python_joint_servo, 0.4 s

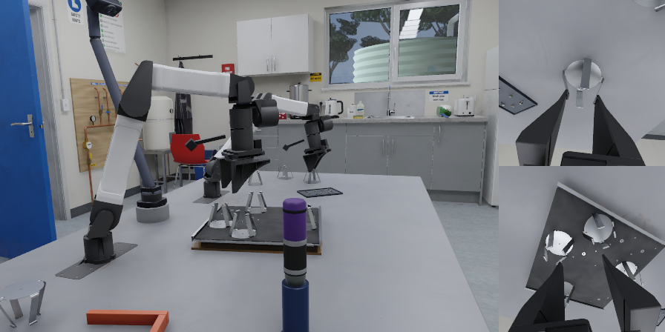R joints 40 19 78 82 89 -8, 304 -96 140, 1 3 -100, -74 67 2, 60. L joints -46 42 59 70 79 -53, 378 631 60, 24 -3 -97, 14 99 0, 43. Camera 672 -941 344, -34 93 -16, 94 34 -3
right.servo_j([0.703, 0.325, 1.365, 1.424, 1.551, -0.131])
right.gripper.move(0.060)
left.servo_j([-0.802, 0.737, 1.038, 1.223, 1.377, -0.929])
left.gripper.move(0.043)

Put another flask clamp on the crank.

right.servo_j([0.427, 0.368, 1.316, 1.427, 1.538, -0.196])
right.gripper.move(0.059)
left.servo_j([-0.802, 0.752, 0.941, 1.288, 1.379, -0.929])
left.gripper.move(0.033)
